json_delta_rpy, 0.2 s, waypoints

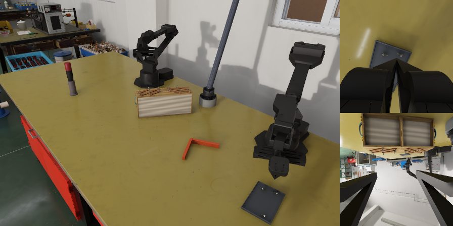R 197 -277 222, 35 88 -32, -93 37 -2, 66. L 338 575 73, -6 8 -100, -44 90 9, 0. Camera 1002 781 664, -58 -64 -50, -74 67 1

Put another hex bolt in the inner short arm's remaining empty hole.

{"right": {"position": {"x": -0.1, "y": 0.0, "z": 0.0}}, "left": {"position": {"x": -0.9, "y": 4.5, "z": 1.4}, "rotation": {"roll": -0.5, "pitch": -1.6, "yaw": 15.0}}}
